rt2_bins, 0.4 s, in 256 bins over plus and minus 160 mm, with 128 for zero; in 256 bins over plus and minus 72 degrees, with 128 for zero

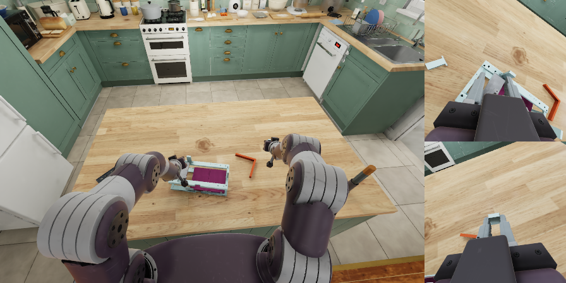R 631 -380 171, 75 -16 -64, -21 -98 -1, 22. L 554 118 170, 70 -2 -71, 19 -96 22, 44. Base. Camera 21 -8 945, 64 -6 -76, -9 -100 0

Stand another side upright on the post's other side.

0 128 128 128 128 128 128 201 121 171 135 104 143 182 135 128 128 128
